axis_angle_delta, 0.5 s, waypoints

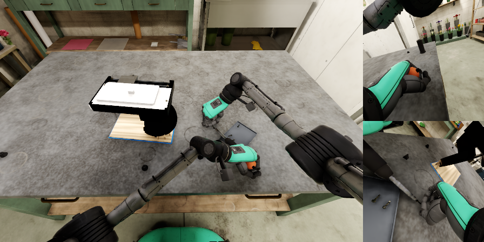R 556 -138 -4, 1 -3 -100, -32 95 -3, 0, tips 18 42 106, 20 52 107, 7 44 65, -10 43 57, -22 41 52. L 327 -240 22, -27 -41 -87, -33 89 -32, 0, tips 36 -64 103, 20 -36 70, 6 -35 70, -9 -32 64, -22 -32 59. Base. Camera 136 -1 531, 64 -1 -77, -1 -100 0

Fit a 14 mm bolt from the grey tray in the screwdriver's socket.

right position: 0.0 0.0 -0.1; rotation: -0.38 -0.82 0.43 0.1; thumb: 0.1 0.4 -0.2; index: 0.0 -0.3 -0.1; middle: 0.0 0.0 0.0; ring: 0.0 0.0 0.0; little: 0.1 0.0 0.0
left position: 0.0 0.3 -0.8; rotation: 0.45 -0.89 0.01 0.5; thumb: -0.1 -0.1 -0.1; index: 0.1 -0.9 -1.5; middle: -0.1 -0.8 -1.2; ring: 0.0 -1.3 -1.0; little: 0.0 -0.8 -1.0
base: 0.0 0.0 0.0
